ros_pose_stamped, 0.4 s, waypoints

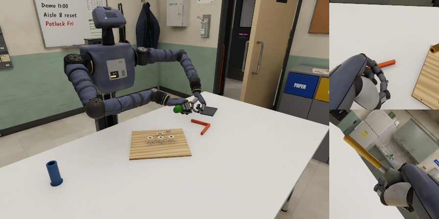R 584 131 160, 59 15 -80, 66 49 57, 0, tips 36 63 103, 20 34 72, 5 33 72, -9 28 69, -21 28 68. L 489 300 95, -3 -62 -78, -96 -19 19, 0, tips 18 -40 106, 19 -53 107, 7 -44 67, -10 -41 60, -22 -41 54. Camera 1186 -616 624, -66 63 -41, 69 73 0
right_pose: {position: {x: 0.5836, y: 0.1307, z: 0.1601}, orientation: {x: 0.455, y: 0.831, z: 0.217, w: 0.234}}
right_gripper: {position: 0.0000}
right_thumb: {thumb_x: 0.0363, thumb_y: 0.0627, thumb_z: 0.1033}
right_index: {index_x: 0.0195, index_y: 0.0344, index_z: 0.0724}
right_middle: {middle_x: 0.0055, middle_y: 0.0330, middle_z: 0.0723}
right_ring: {ring_x: -0.0090, ring_y: 0.0283, ring_z: 0.0692}
right_little: {little_x: -0.0210, little_y: 0.0276, little_z: 0.0678}
left_pose: {position: {x: 0.4885, y: 0.3003, z: 0.0948}, orientation: {x: 0.749, y: -0.575, z: 0.187, w: 0.269}}
left_gripper: {position: 0.0000}
left_thumb: {thumb_x: 0.0176, thumb_y: -0.0405, thumb_z: 0.1056}
left_index: {index_x: 0.0189, index_y: -0.0534, index_z: 0.1075}
left_middle: {middle_x: 0.0068, middle_y: -0.0437, middle_z: 0.0669}
left_ring: {ring_x: -0.0097, ring_y: -0.0411, ring_z: 0.0596}
left_little: {little_x: -0.0216, little_y: -0.0407, little_z: 0.0539}

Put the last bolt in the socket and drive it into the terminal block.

right_pose: {position: {x: 0.5731, y: 0.1583, z: 0.1493}, orientation: {x: 0.425, y: 0.812, z: 0.225, w: 0.331}}
right_thumb: {thumb_x: 0.0347, thumb_y: 0.0652, thumb_z: 0.1016}
right_index: {index_x: 0.0213, index_y: 0.0444, index_z: 0.0573}
right_middle: {middle_x: 0.0052, middle_y: 0.0419, middle_z: 0.0563}
right_ring: {ring_x: -0.0106, ring_y: 0.0394, ring_z: 0.0503}
right_little: {little_x: -0.0217, little_y: 0.0388, little_z: 0.0471}
left_pose: {position: {x: 0.4854, y: 0.3030, z: 0.0947}, orientation: {x: 0.727, y: -0.571, z: 0.095, w: 0.370}}
left_gripper: {position: 0.0002}
left_thumb: {thumb_x: 0.0177, thumb_y: -0.0421, thumb_z: 0.1050}
left_index: {index_x: 0.0189, index_y: -0.0505, index_z: 0.1056}
left_middle: {middle_x: 0.0068, middle_y: -0.0437, middle_z: 0.0673}
left_ring: {ring_x: -0.0098, ring_y: -0.0407, ring_z: 0.0603}
left_little: {little_x: -0.0213, little_y: -0.0406, little_z: 0.0538}
